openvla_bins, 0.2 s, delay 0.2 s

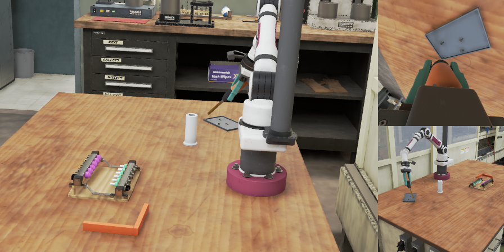R 157 -117 2078, -42 72 56, -6 59 -81, 32. Camera 652, 5 -95 -31

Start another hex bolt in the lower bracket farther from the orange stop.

130 134 125 126 140 150 0
